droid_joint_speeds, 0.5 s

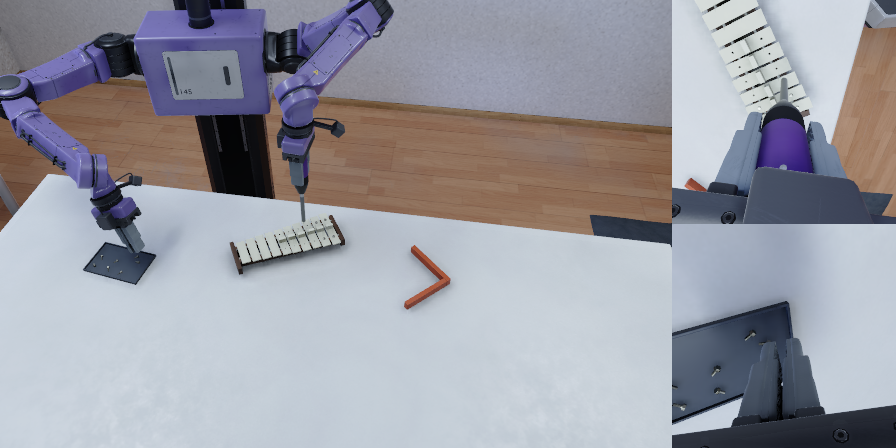R joints 94 46 79 99 71 70 -130, 570 -137 56, 24 28 -93, 25 91 34, 7. L joints 149 45 35 103 -25 -93 -43, 488 268 203, 0 -2 -100, -97 26 0, 37. Torso joints 632. Base. Camera 1466 341 1040, -70 1 -72, 2 100 -1

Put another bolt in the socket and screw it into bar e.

[0.16, 0.19, -0.30, 0.09, -0.26, -0.05, -0.70, 0.91, -0.01, 0.01, -0.01, 0.01, -0.02, 0.02, -0.01, 0.71, 0.003, 0.000, 0.000, 0.000]
